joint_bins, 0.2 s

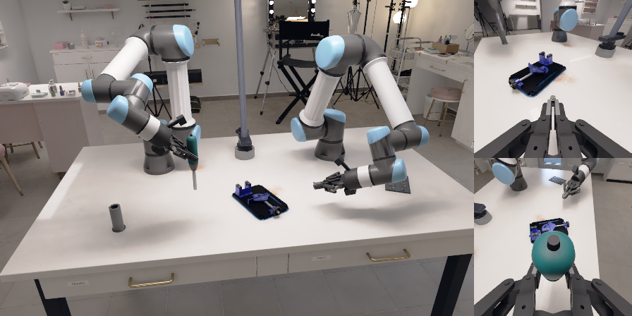R joints -16 1 105 79 50 -128, 516 -253 270, -15 72 -68, 98 20 0, 35. L joints -13 27 106 75 48 24, 497 220 95, -46 -79 -40, -87 50 1, 3. Camera 1625 -210 785, -89 9 -44, 12 99 -3

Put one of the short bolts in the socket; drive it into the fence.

148 131 126 139 122 143 75 141 145 111 101 110 111 6
